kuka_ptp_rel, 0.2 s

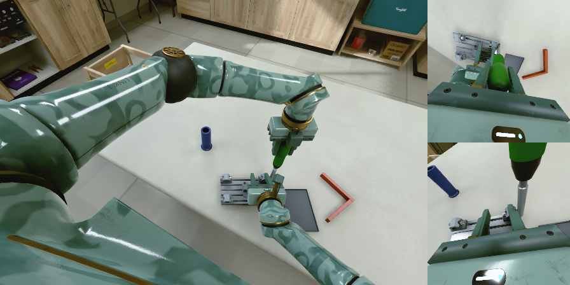R joints 32 3 -79 58 -35 -33 -81, 488 78 61, 77 44 -46, 50 -86 1, 39. L joints 79 10 -97 66 -125 91 61, 513 44 212, 0 -2 -100, 50 -87 1, 36. Torso joints 448. Base. Camera 97 37 718, 53 31 -79, 50 -87 0

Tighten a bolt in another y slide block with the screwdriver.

R: PTP_REL {A1 -0.02, A2 0.00, A3 -0.01, A4 0.06, A5 0.04, A6 -0.08, A7 -0.04}
L: PTP_REL {A1 0.01, A2 0.10, A3 0.00, A4 0.19, A5 -0.03, A6 -0.01, A7 0.10}
L: GRIP(26.0)
